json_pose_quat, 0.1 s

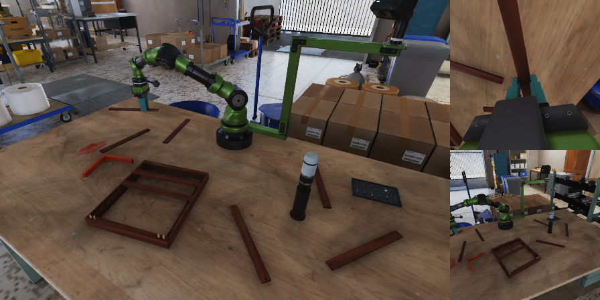R 76 -484 87, 0 0 -100, -89 -45 0, 24. Camera 871 459 586, -72 -42 -54, -51 86 1
{"arm": {"position": [0.076, -0.484, 0.087], "rotation": [0.002, -0.852, 0.524, -0.001], "gripper": 0.024}}

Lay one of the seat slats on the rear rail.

{"arm": {"position": [0.120, -0.465, 0.091], "rotation": [0.004, -0.913, 0.408, -0.003], "gripper": 0.021}}
